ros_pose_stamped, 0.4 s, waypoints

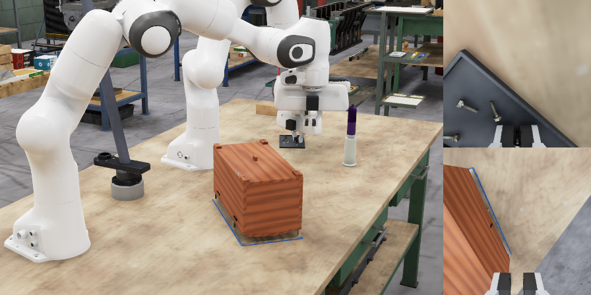R 525 157 264, -1 0 -100, 91 42 -1, 11. L 264 723 16, 0 0 -100, 94 -35 0, 6. Camera 1131 -1455 757, -46 83 -32, 88 48 -1
right_pose: {position: {x: 0.5247, y: 0.1569, z: 0.2640}, orientation: {x: -0.537, y: -0.844, z: 0.002, w: 0.002}}
right_gripper: {position: 0.0111}
left_pose: {position: {x: 0.2640, y: 0.7232, z: 0.0162}, orientation: {x: 0.821, y: 0.572, z: -0.001, w: 0.000}}
left_gripper: {position: 0.0061}

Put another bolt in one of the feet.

right_pose: {position: {x: 0.5447, y: 0.2149, z: 0.2670}, orientation: {x: -0.670, y: -0.742, z: 0.000, w: 0.001}}
left_pose: {position: {x: 0.2639, y: 0.7234, z: 0.0161}, orientation: {x: 0.821, y: 0.572, z: -0.001, w: 0.001}}
left_gripper: {position: 0.0080}
